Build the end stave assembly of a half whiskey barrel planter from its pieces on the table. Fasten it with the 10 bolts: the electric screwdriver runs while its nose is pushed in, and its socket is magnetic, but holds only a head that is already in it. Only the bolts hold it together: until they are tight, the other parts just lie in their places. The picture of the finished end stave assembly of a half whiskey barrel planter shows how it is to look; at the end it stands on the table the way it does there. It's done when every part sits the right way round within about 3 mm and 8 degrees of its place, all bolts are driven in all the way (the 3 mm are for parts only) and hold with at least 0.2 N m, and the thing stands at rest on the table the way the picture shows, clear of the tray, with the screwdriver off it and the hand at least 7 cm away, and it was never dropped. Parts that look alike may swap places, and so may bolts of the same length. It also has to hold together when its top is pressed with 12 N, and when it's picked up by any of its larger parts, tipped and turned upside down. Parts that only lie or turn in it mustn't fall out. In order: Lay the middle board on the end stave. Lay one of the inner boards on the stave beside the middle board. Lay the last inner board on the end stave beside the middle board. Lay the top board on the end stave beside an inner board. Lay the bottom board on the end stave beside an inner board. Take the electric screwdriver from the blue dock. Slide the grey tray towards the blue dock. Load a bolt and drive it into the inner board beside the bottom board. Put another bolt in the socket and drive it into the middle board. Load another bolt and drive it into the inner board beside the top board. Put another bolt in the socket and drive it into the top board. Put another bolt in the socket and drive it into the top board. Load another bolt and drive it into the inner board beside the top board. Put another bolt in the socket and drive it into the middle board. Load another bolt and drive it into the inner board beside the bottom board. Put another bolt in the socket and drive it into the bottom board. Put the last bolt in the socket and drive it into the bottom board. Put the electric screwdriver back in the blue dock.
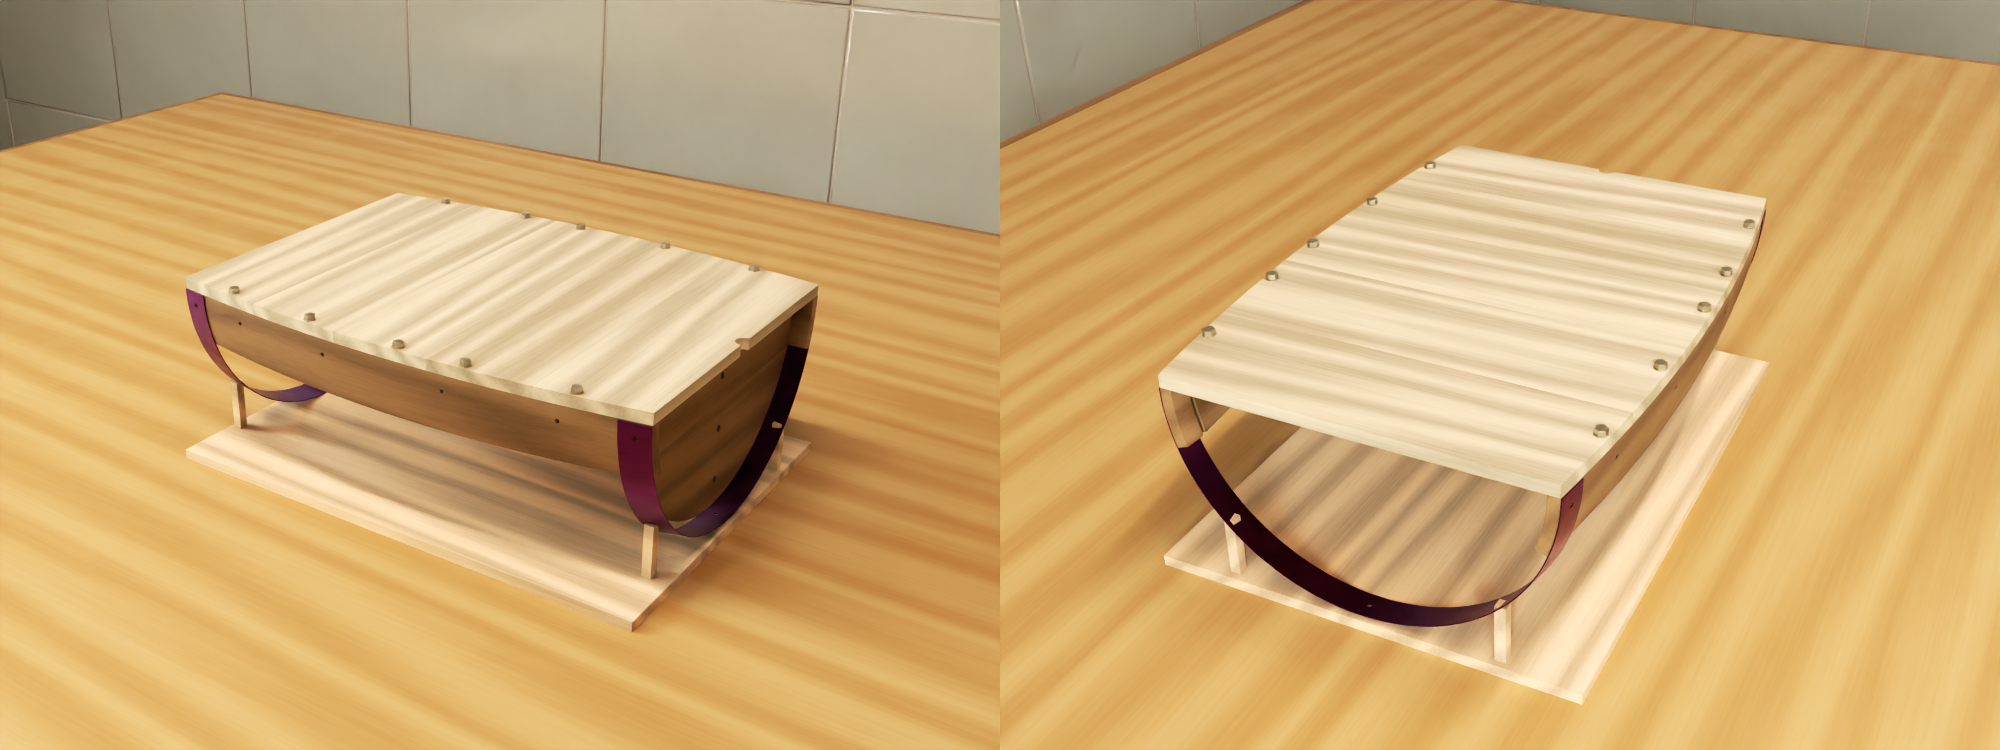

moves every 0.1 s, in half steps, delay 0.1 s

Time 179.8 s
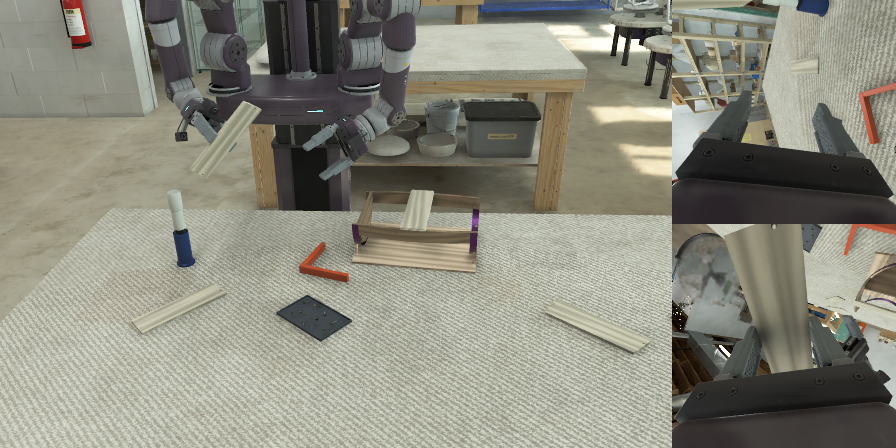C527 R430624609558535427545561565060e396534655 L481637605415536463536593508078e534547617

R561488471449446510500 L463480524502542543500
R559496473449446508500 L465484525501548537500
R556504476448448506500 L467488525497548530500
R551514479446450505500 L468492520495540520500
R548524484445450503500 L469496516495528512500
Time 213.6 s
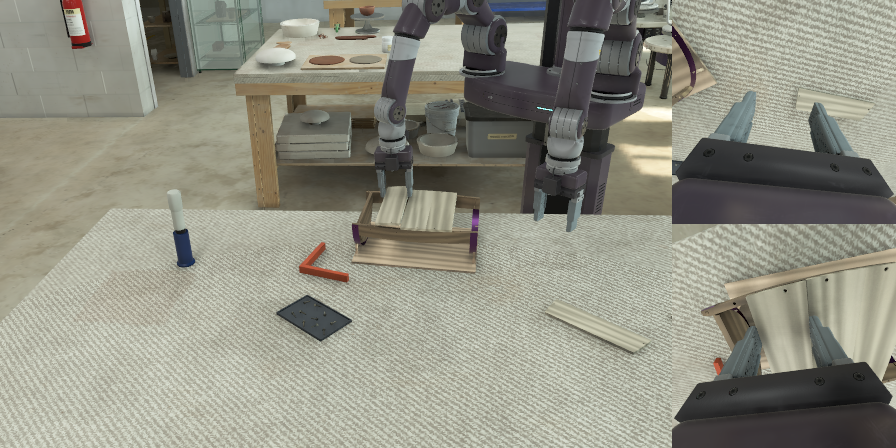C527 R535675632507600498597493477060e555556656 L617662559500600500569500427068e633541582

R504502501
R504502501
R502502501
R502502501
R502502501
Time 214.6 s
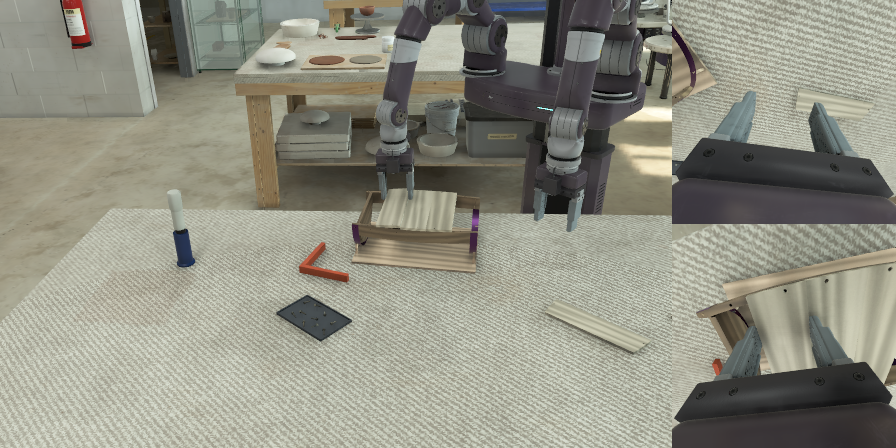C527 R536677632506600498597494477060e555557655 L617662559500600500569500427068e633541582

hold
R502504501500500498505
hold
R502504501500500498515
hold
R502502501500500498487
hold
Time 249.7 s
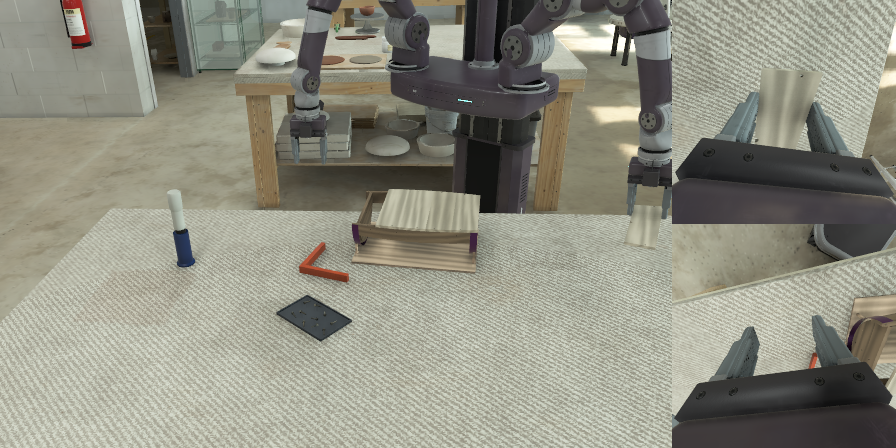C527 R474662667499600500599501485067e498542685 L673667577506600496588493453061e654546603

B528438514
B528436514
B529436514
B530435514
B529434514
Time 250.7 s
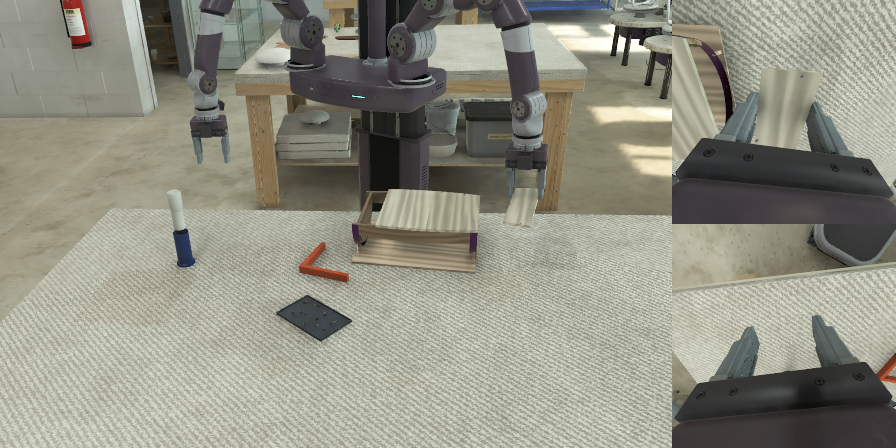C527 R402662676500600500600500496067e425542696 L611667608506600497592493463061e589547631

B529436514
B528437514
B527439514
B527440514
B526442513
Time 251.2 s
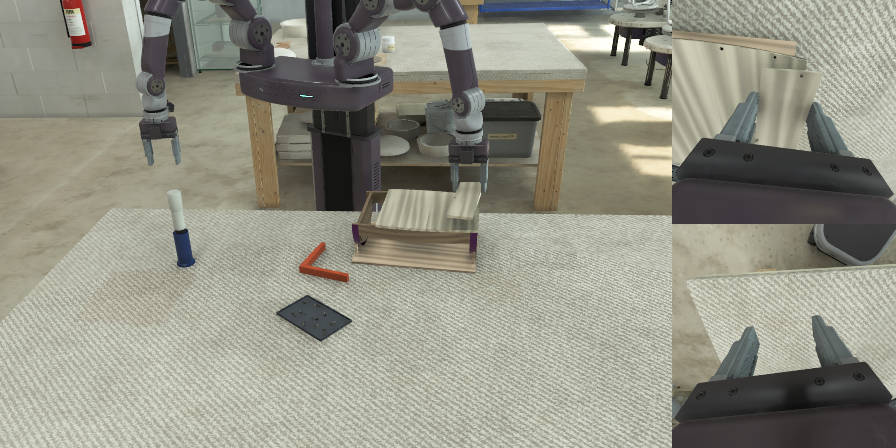C527 R367662677500600500600500502067e388542698 L578667620506600497594493468061e555547643

B524444512
B523448511
B522451511
B520454510
B519457509
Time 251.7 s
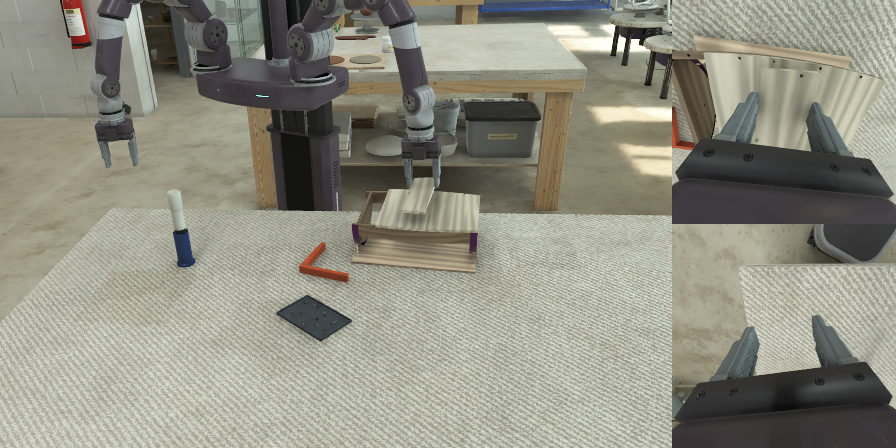C527 R336662677500600500600500506067e357542699 L550667630507600498596493472061e526547651

B518461509
B516465508
B514468507
B512472506
B510477505
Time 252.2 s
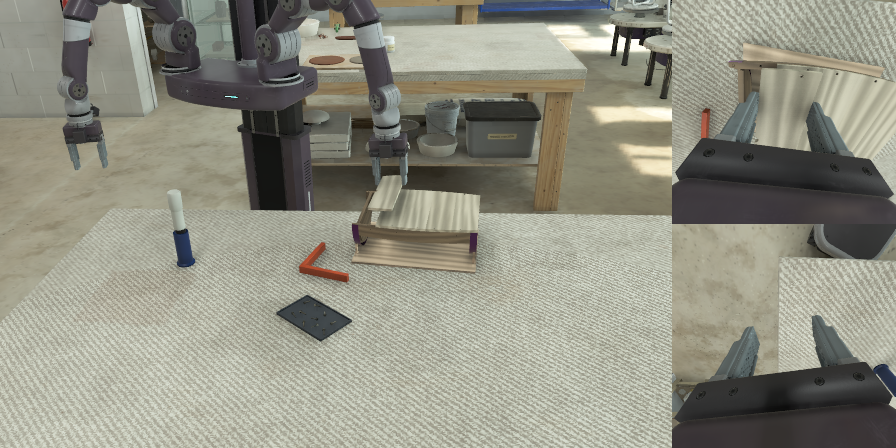C527 R315662675500600500600500510067e335542698 L530667636507600498597493475061e506547656

B508481504
B506485503
B505489502
B503494502
hold
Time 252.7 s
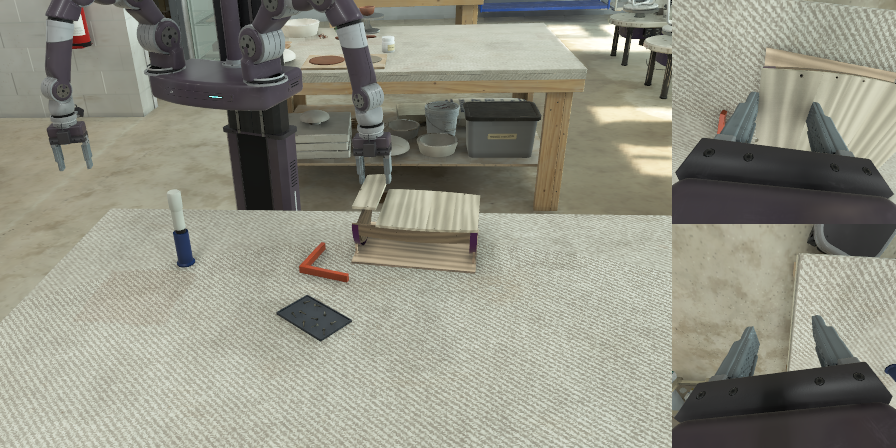C527 R305662675500600500599500511067e324542698 L521667638507600498597493477061e496547658

hold
hold
hold
hold
hold
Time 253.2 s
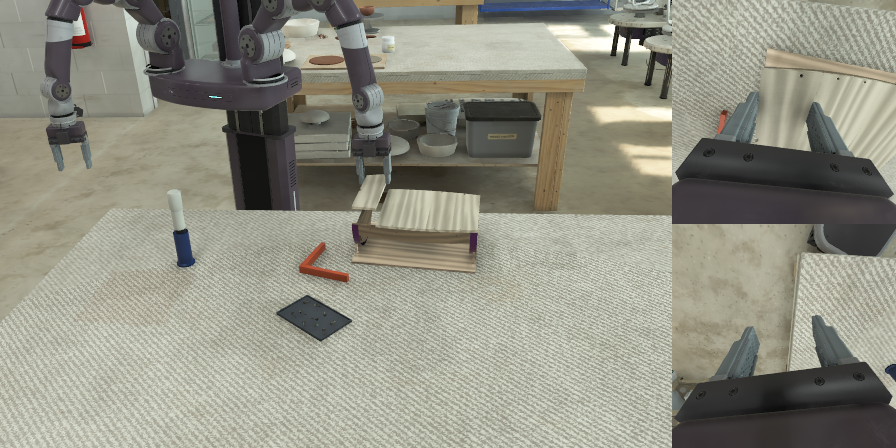C527 R305662674499600500599501511067e324542698 L521668638507600498597493477061e496547659

hold
hold
hold
hold
hold
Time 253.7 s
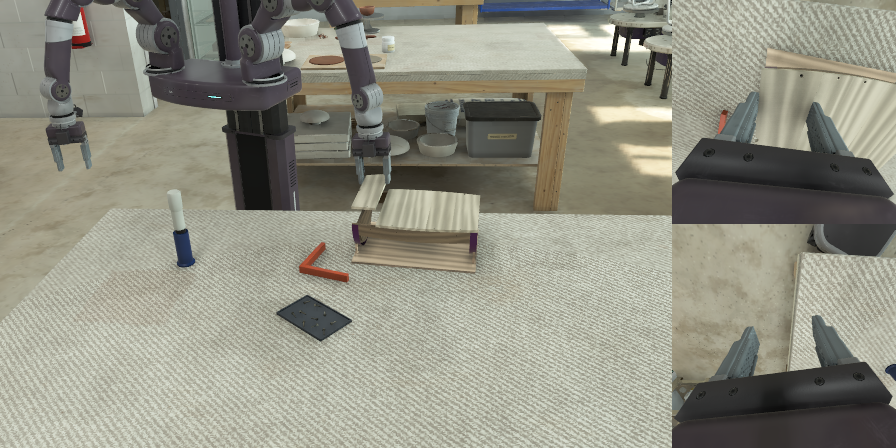C527 R305662674500600500599500511067e324542698 L521667638507600498597493477061e496547658

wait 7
L499500502
L498504500
L497512497
L496518493500500498500
L496520493
L496522493500498498500
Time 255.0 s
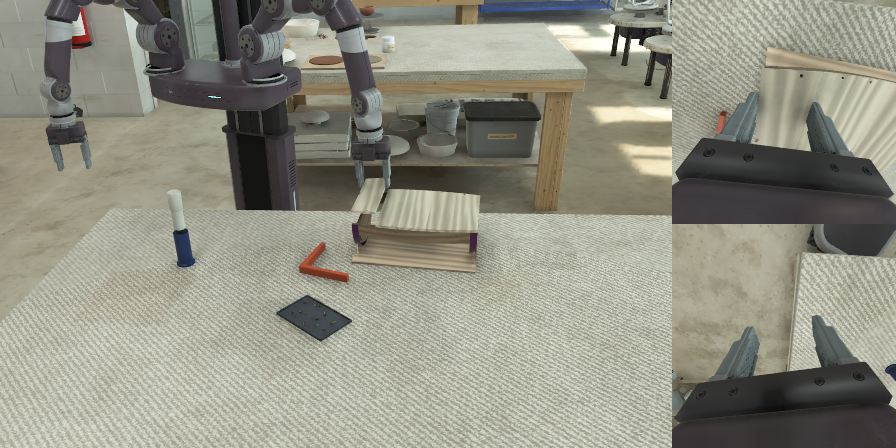C527 R305662674500600500599500511067e324542698 L521670637507600498597493477061e496549657

L499518494
L498514500
L500508502
L500504502
L500502502
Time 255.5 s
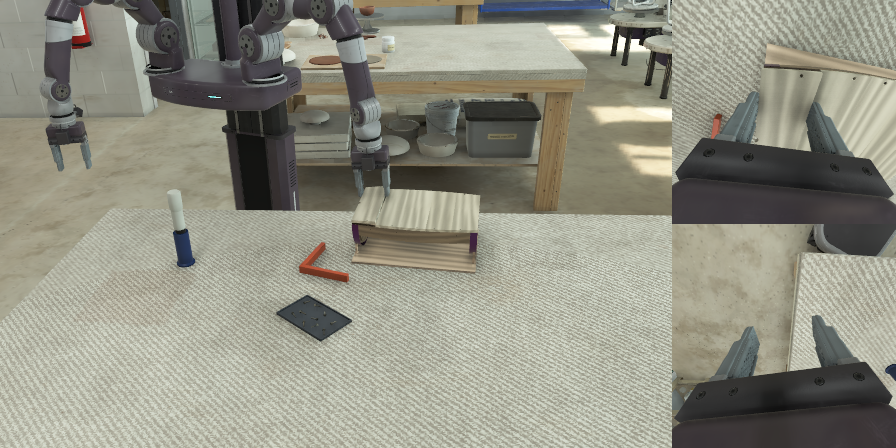C527 R305662674500600500599500511067e324542698 L520676636508600498597492478061e497554655

L500502502
L500502502
L500502502
L500504502
hold
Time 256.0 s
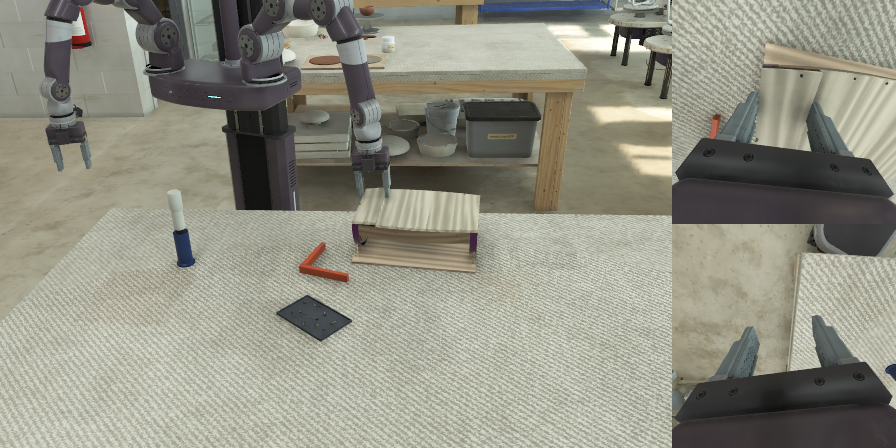C527 R305662674500600500599500511067e324542698 L521676635508600498597491478061e497555655

hold
hold
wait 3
L500506502500500502504
hold
L500506502500500502515
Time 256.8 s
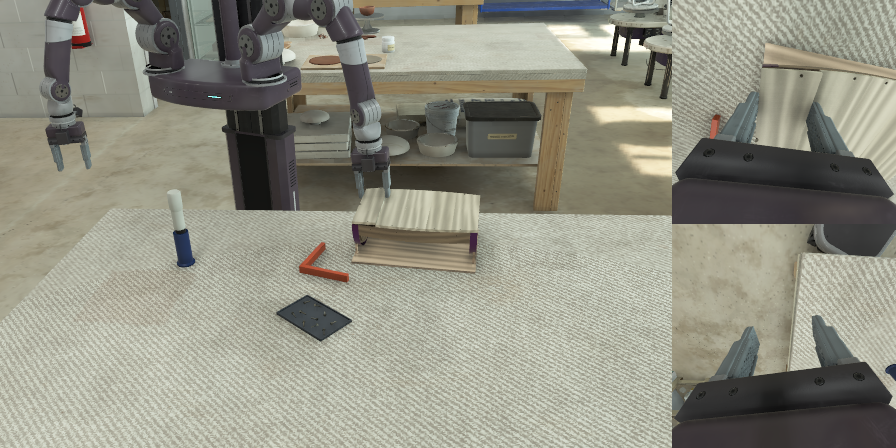C527 R305662674500600500599500511067e324542698 L521676635508600498597491477061e497555655

hold
L500500502500500500487
hold
hold
hold
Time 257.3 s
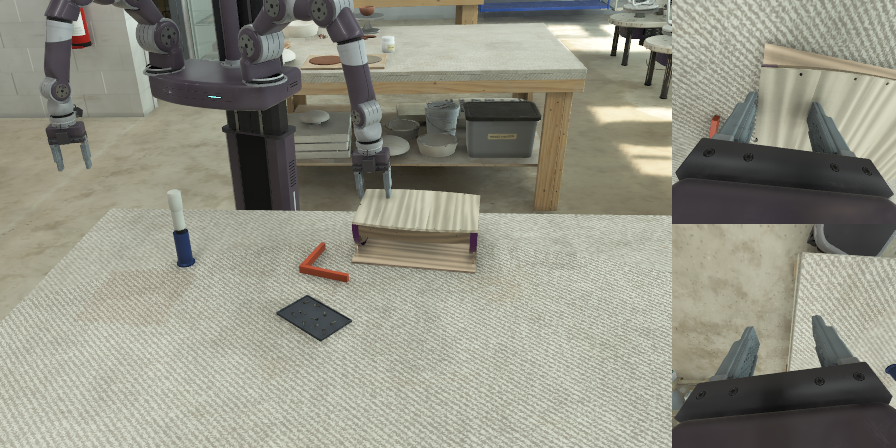C527 R305662674500600500599500511067e324542698 L521677635508600498597491477063e497555655

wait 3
L499498502
L499496502500500502505
hold
L499496502500500500500
hold
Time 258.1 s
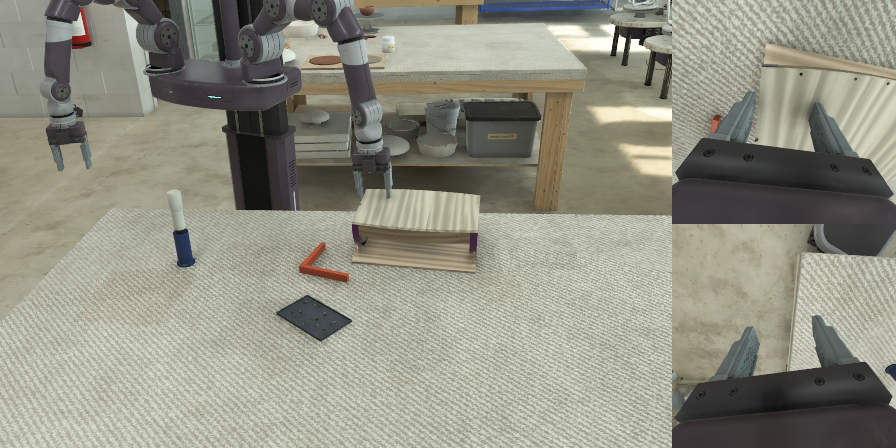C527 R305662674500600500599500511067e324542698 L521677635508600498597492477068e497555655

hold
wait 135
L501496504
L499486502501500504500
L492472502502502508500
L472454496502510510500
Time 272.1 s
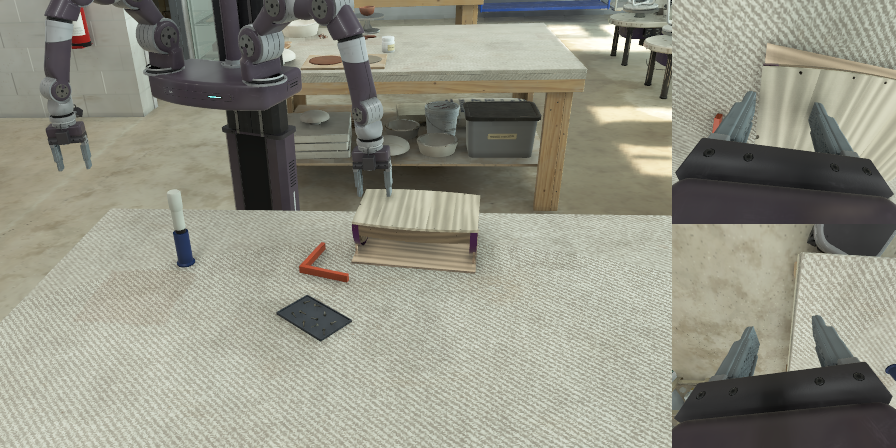C527 R305662674500600500599500511067e324542698 L520675635506600499597494477068e497554655

L453442491502518510500
L433442486502526508500
L415450482501532504500
L407458480500534502500
L404462478500534502504
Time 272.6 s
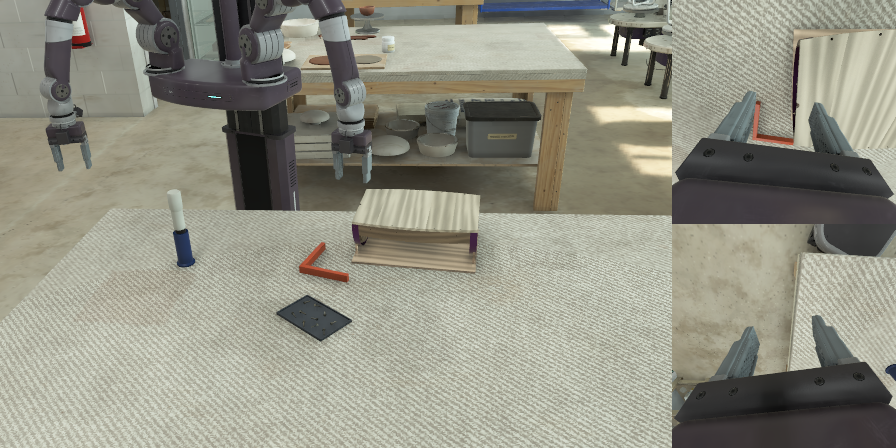C527 R305662674500600500599501511067e324542698 L504661631500600500590500456068e487541654

L403466480500534502500
L403470480500534502497
L400472479500536502500
L398474479499536502500
L400474479499534502500
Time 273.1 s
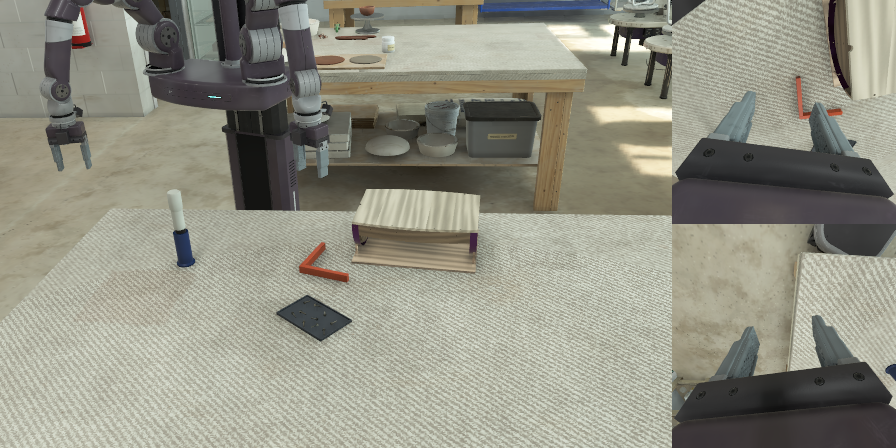C527 R305662674499600500599501511067e324542698 L477652625501600501571500429069e468532651

L402476479500534502500
L400478477500536502500
L397480476499534502504
L398484478499534502500
L398484479500534502497
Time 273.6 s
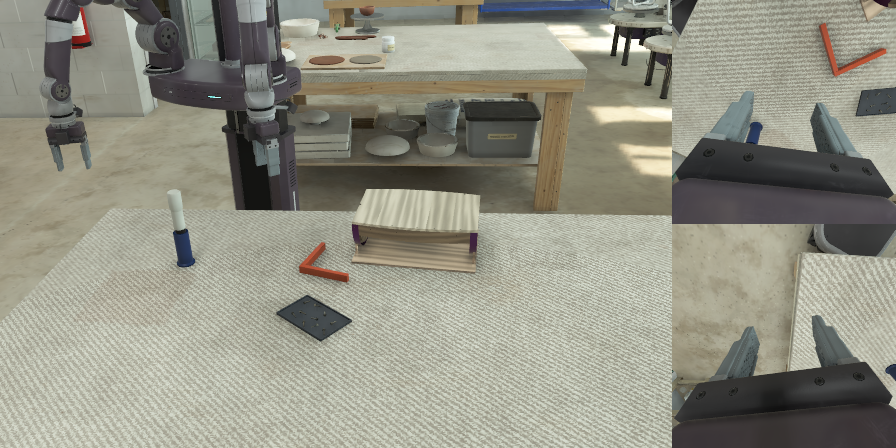C527 R305662674500600500599501511067e324542698 L449646619501600500544500410073e450527651

L398486478500534502500
L398488479501536504500
L398490478499536504500
L400492477499534502500
L400494477500534502500
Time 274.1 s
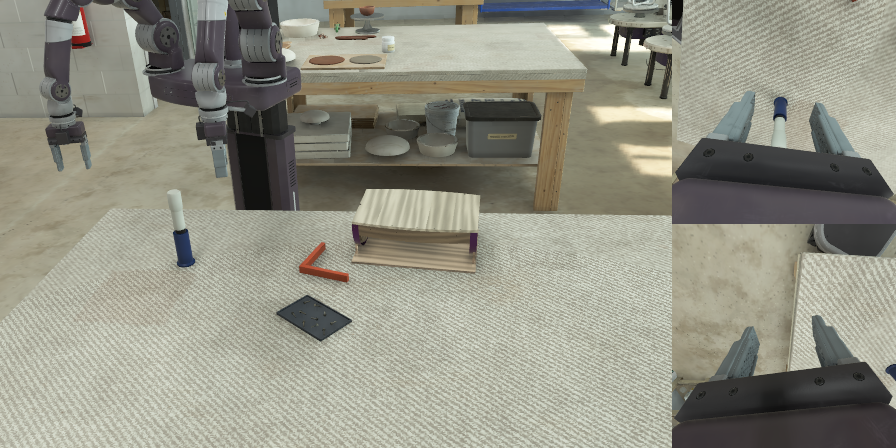C527 R305662674500600500599501511067e324542698 L422643612501600500512500401070e434528650

L400498477500534502500
L411506481499530502500
L426510485499524502500
L446516489499520502500
L463520492499514502500
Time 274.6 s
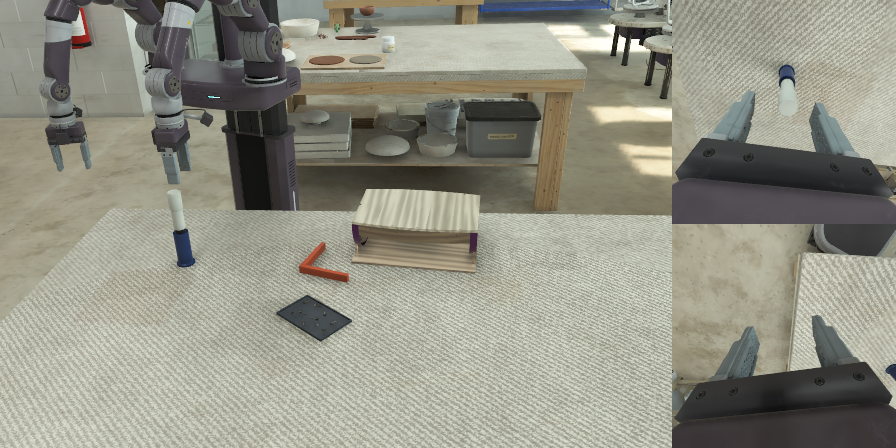C527 R305662674500600500599500511067e324542698 L398645607501600501484501401070e420534648

L480520495
L494516499500502502500
hold
L502500501
hold
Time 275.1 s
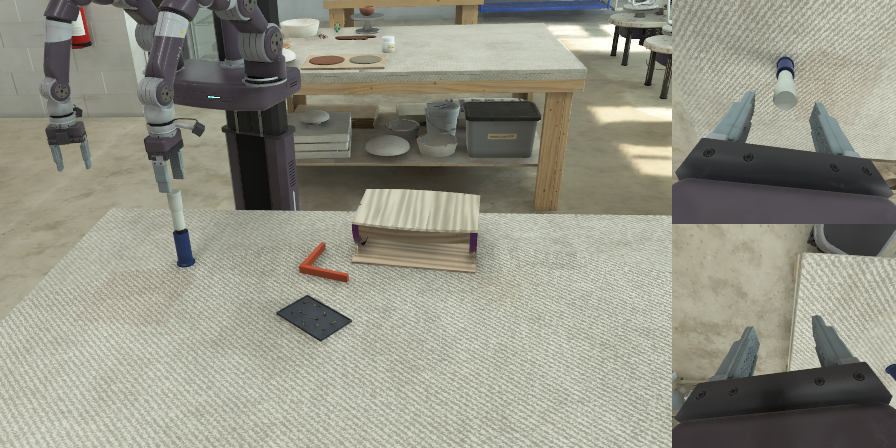C527 R305662674500600500599500511067e324542698 L394649606500600501480501402070e416539646

hold
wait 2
L500502502
L500510502
L500524502
L500538500
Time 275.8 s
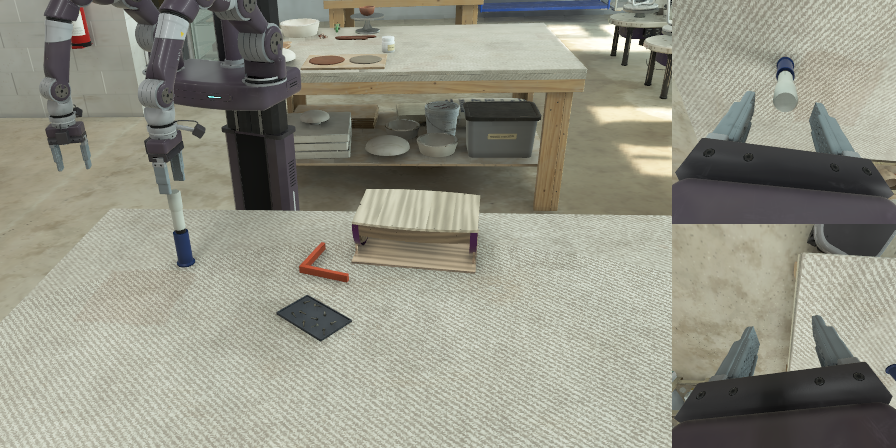C527 R305662674500600500599500511067e324542698 L394651606500600501480501402070e416540645

L500548500498502500500
L502550500
L502548501
L500540502
L500530502
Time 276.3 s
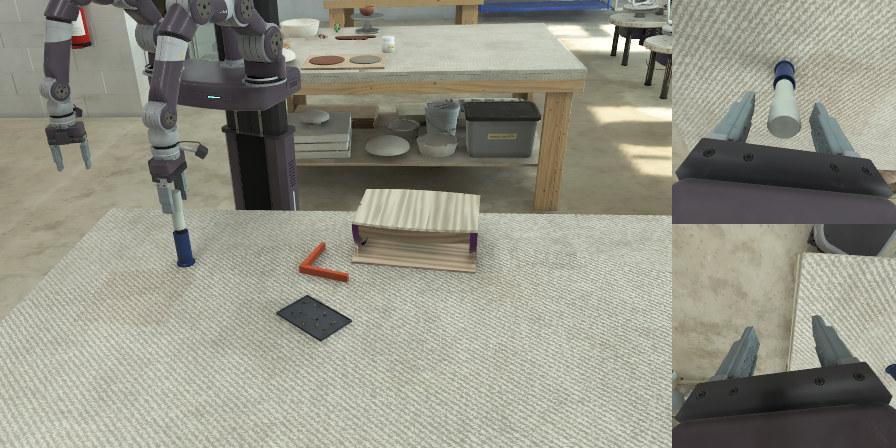C527 R305662674500600500599500511067e324542698 L394664605500600501479501402070e413549641

L500516502
L502506501
L502502501
hold
hold
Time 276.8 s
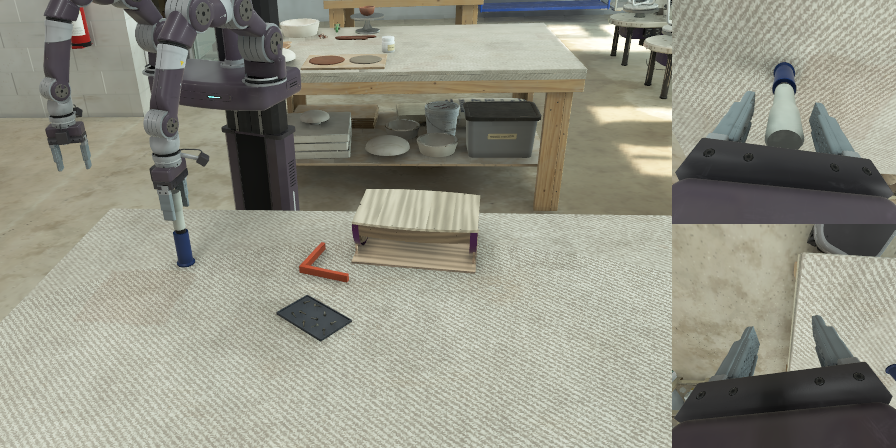C527 R305662674500600500599500511067e324542698 L394668605500600500479500402070e413552640

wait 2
L500498502500500500460
L500498502500500500460
L502498501500500500460
L502498501500500500490
L502498501500500500490
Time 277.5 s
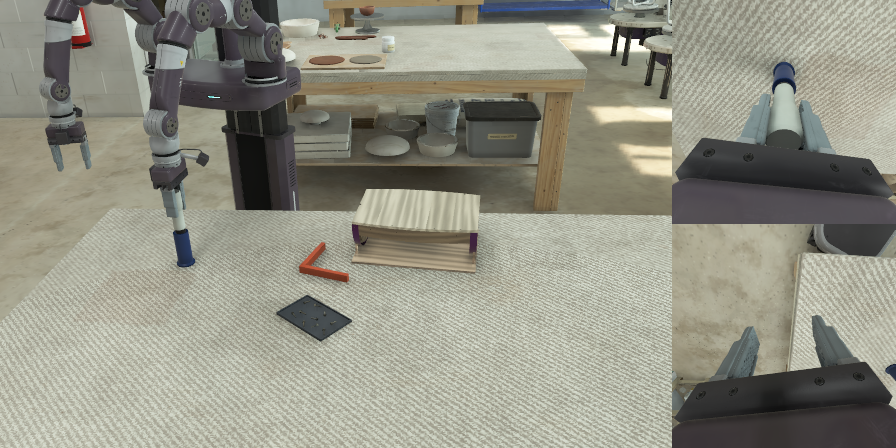C527 R305662674500600500599500511067e324542698 L394668605500600500479500402035e413552640

L502498501500500500490
L502496501
L500480502
L500458502
L500426502
L502406501
L504398501
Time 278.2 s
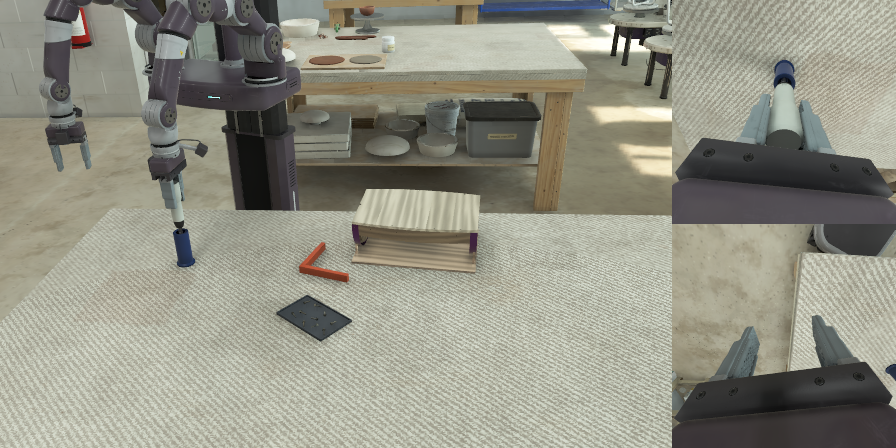C527 R305662674500600500599500511067e324542698 L394659605500600500479500402035e414546642

L510402500
L532412494
L557424490
L579440487
L591454484
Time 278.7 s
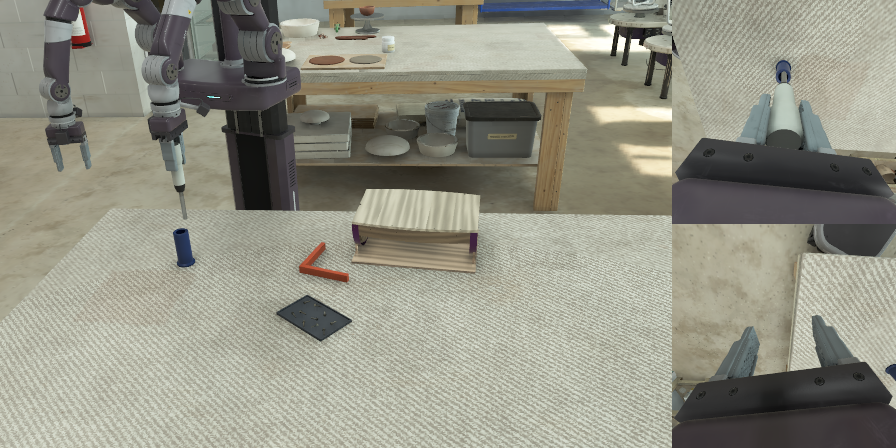C527 R305662674500600500599500511067e324542698 L400635604499600500479500402035e423530651

L595464485
L594472487
L573480488
L550486492
L524492498
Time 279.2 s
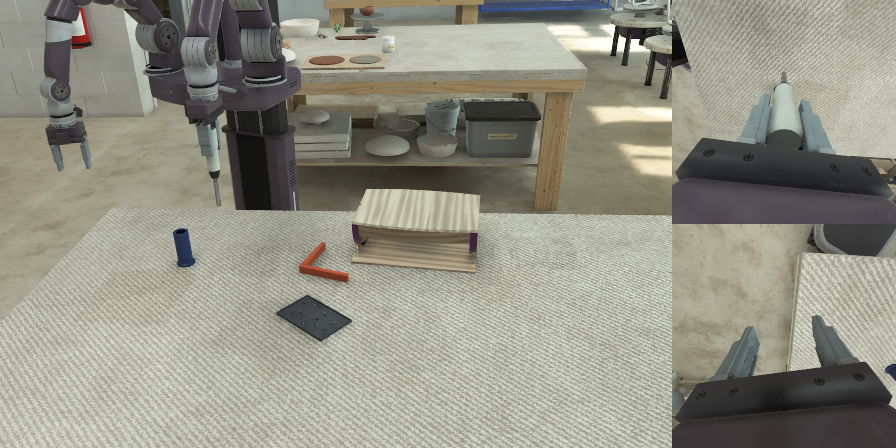C527 R305662674500600500599500511067e324542698 L424626600499600500479500402035e436524652

L508494500
hold
hold
hold
hold
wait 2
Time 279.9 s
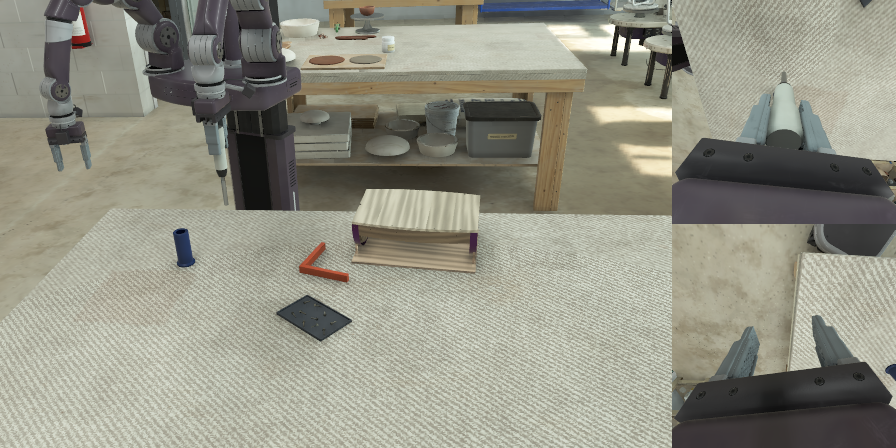C527 R305662674500600500599500511067e324542698 L427625599499600500479500402035e437524652

B499505506
B498516521
B495528537
B493536547
B493537548
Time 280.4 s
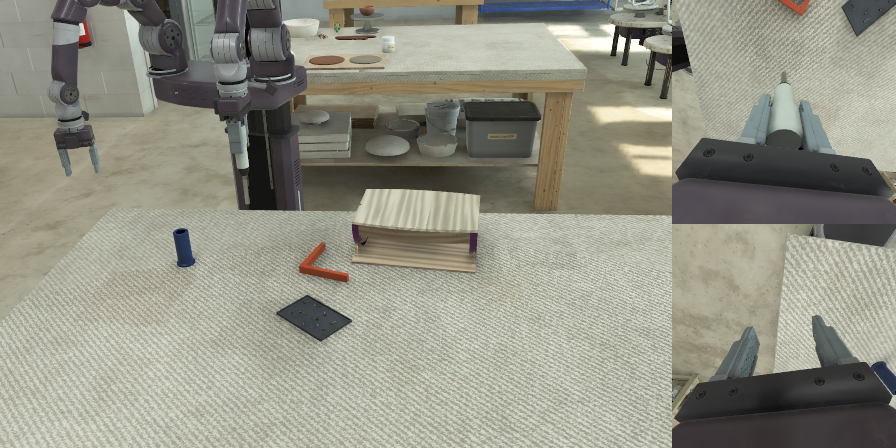C527 R317663664500600500598500519067e333542691 L445625599500600500487500401035e449524652

L505498503 B495530539
B498517523
B502505511
B510502514
B519505528
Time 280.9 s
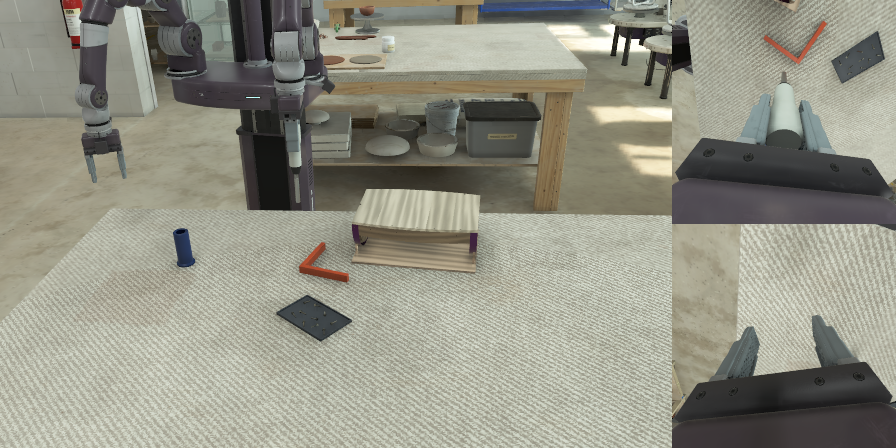C527 R337662650500600500596500530067e351542677 L471625600499600500497500400035e471524653

B528509542
B535513553
B541516562
B544517568
B545517570
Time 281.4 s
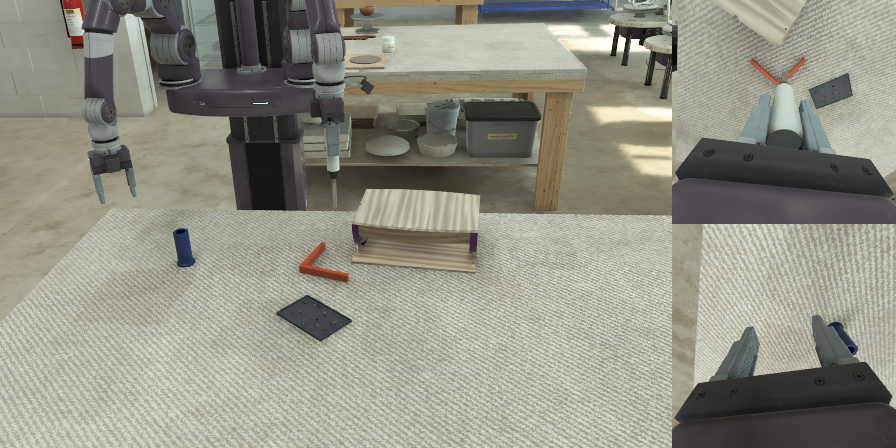C527 R357662613500600500588500548067e363542647 L498626590499600500517500401035e485524644

B545517570
B544516567
B539514561
B533512552
B526509539
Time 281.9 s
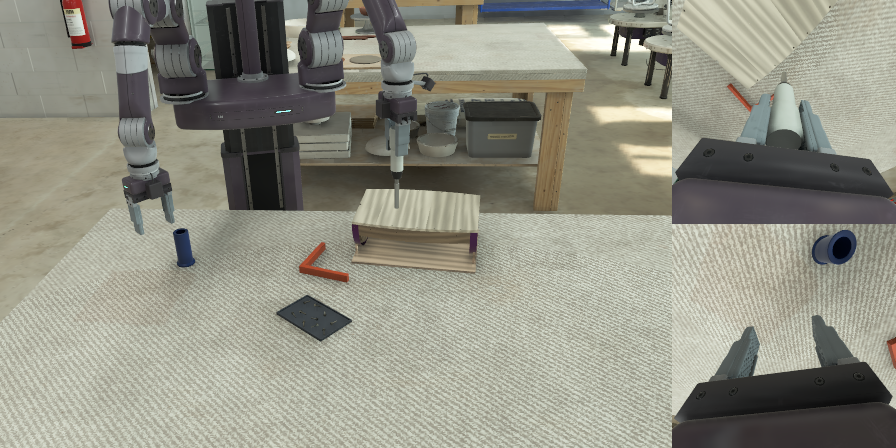C527 R391663574500600500573500568067e390542607 L534626586499600500541500409035e509524636

B518506526
B508503512
hold
hold
hold
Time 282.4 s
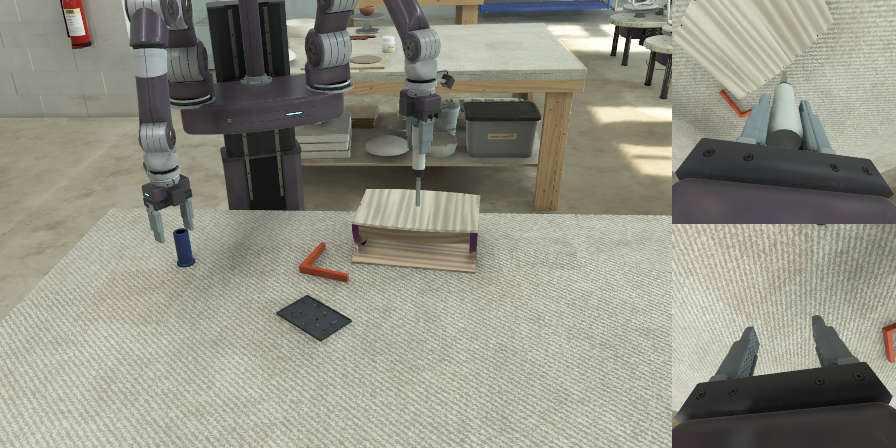C527 R402662566500600499568501573067e401542596 L544625587499600500547500412035e517523635

hold
hold
hold
hold
hold
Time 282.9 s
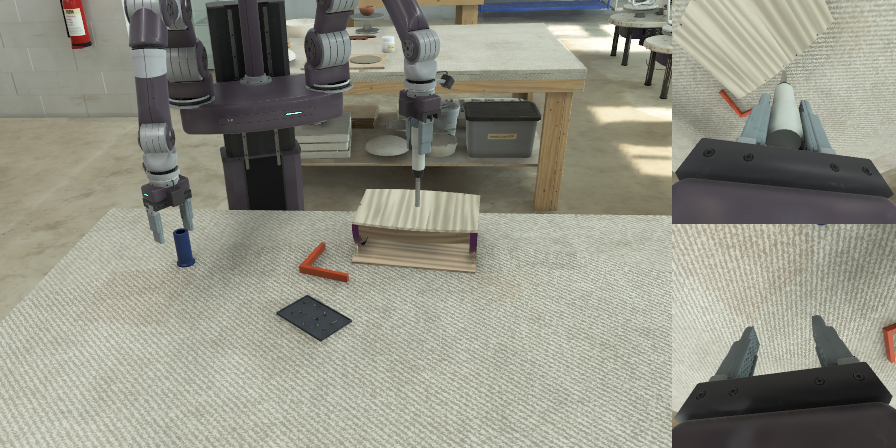C527 R402662565500600500568500573067e401542596 L544626587499600500547500412035e517524634

hold
hold
hold
hold
hold
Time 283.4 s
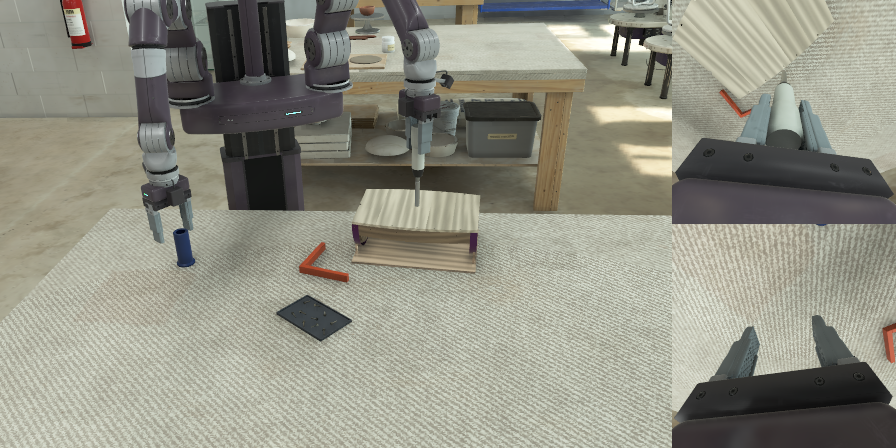C527 R402662565500600500568500573067e401542596 L543626587499600500547500412035e517524634

hold
hold
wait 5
R508502500500506500494
R526506496500518500500
R551512490500534500487
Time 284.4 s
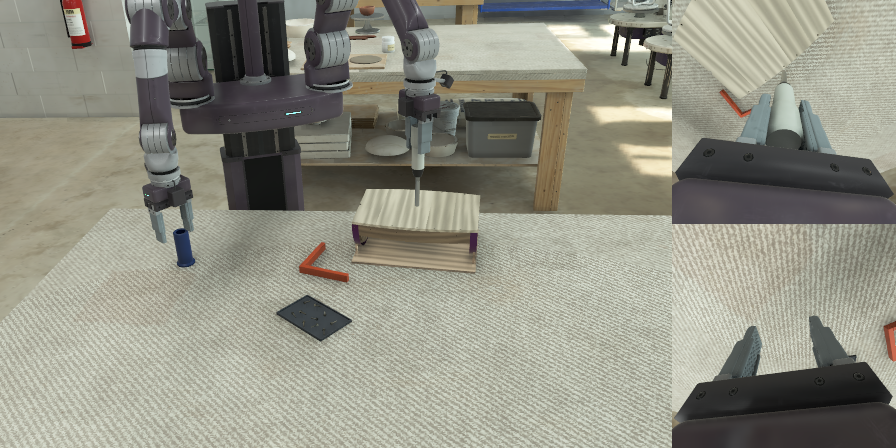C527 R403663565500600500571500570061e402542596 L543626587500600500547500412035e517524634

R576520482500550500500
R591524478500560500486
R596524479500564498500
R596526481498564499486
R596528481498564499500
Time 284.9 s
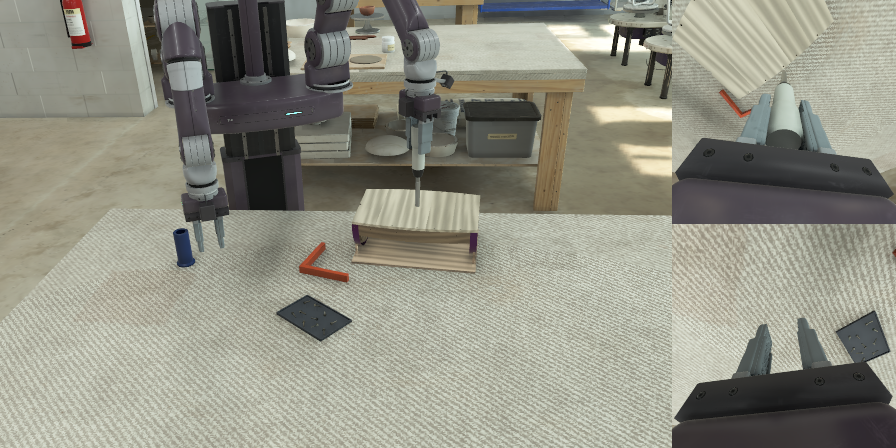C527 R426669559499600500597501525021e416550592 L544626587500600500547500412035e517524634

R596530481500564498491
R594532479500564498500
R592538480498564499497
R588544481497564497500
R581548485499562496500
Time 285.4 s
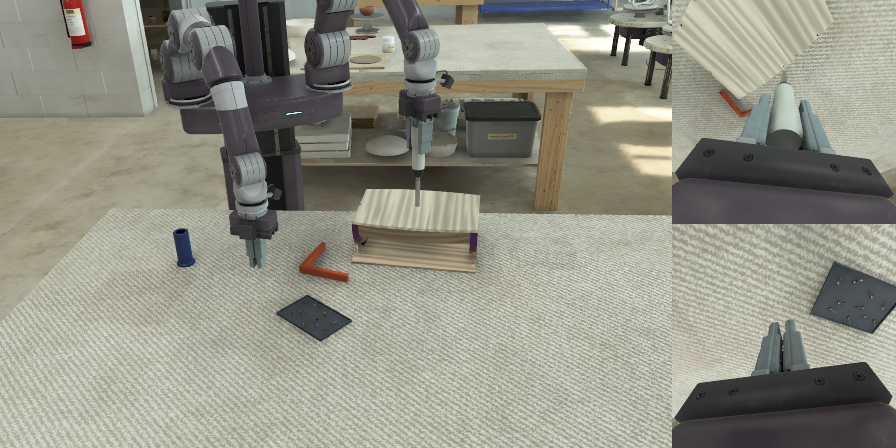C527 R452679553499600500593501464007e432564590 L544626587500600500547500412035e517524634

R567550488500556498500
R549550490498544499500
R530546495498530499500
R514536497498516499500
R504522499497506497500
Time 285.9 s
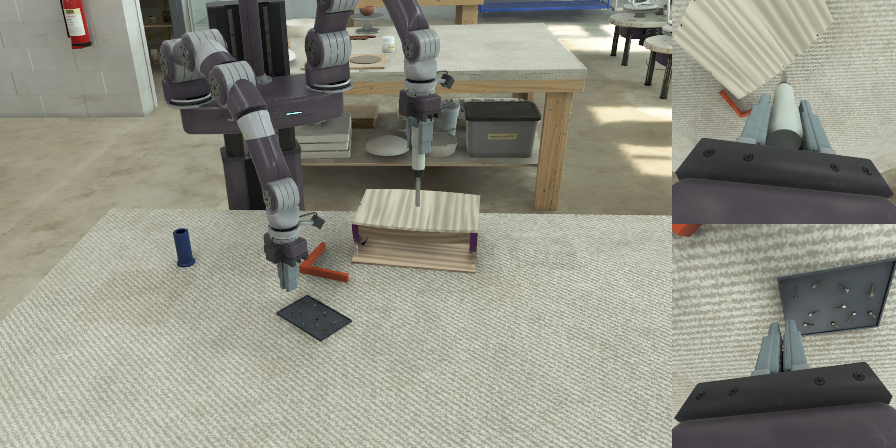C527 R467693550499600500571501429007e442583590 L544626587499600500547500412035e517524634

R498510500
R498504500500500498500
hold
hold
hold
hold
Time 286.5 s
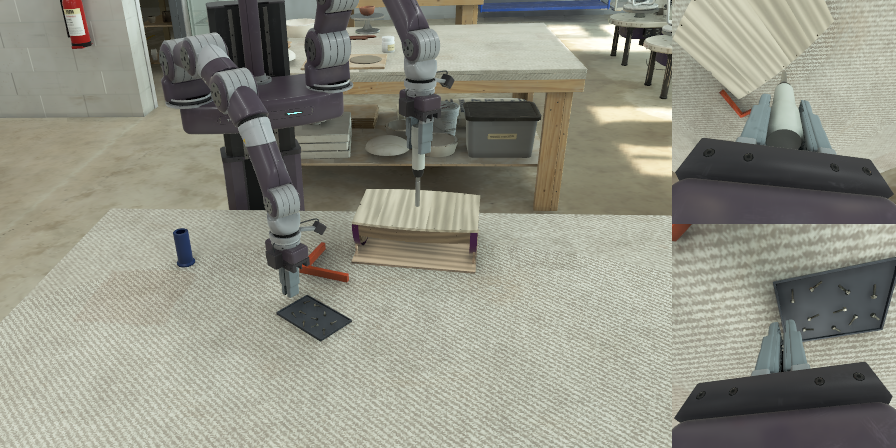C527 R467696550500600500570500428007e442587590 L544626587499600500547500412035e517524634

hold
R497502503
R497508503
R497518503
R494528501
R495530503
R497522503
